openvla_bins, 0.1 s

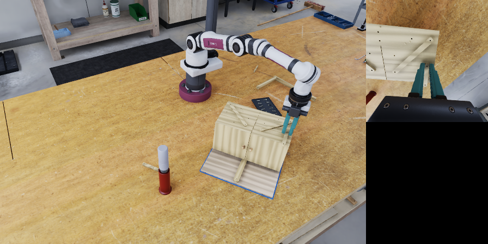R 382 32 1023, 0 74 67, 90 29 -32, 12. Camera 880, 1 -74 -67

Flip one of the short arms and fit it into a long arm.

128 128 128 128 128 128 87
